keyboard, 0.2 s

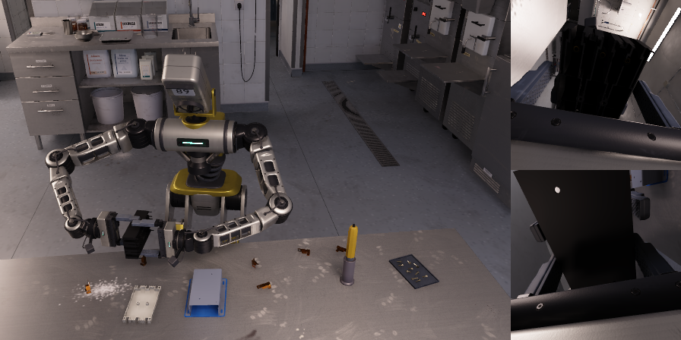R -385 941 1269, 100 0 -10, 0 100 0, 84. L -375 940 1231, -100 -1 8, 1 -100 -1, 106. Base. Camera 1864, 0 49 87, 100 0 0

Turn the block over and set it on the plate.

R> x10 L> x40
